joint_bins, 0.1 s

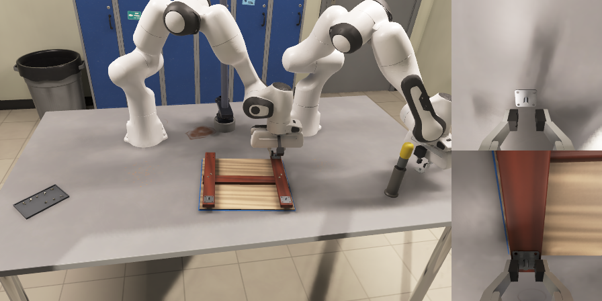R joints 52 32 11 122 -14 26 -97, 309 156 808, 2 2 -100, -16 -99 -2, 20. L joints 6 40 -44 128 54 32 24, 436 718 798, -1 2 -100, 97 23 0, 22. Camera 1417 -241 1576, -82 15 -55, 16 99 2

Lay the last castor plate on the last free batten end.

127 126 129 128 128 129 128 63 126 130 131 127 130 126 126 69
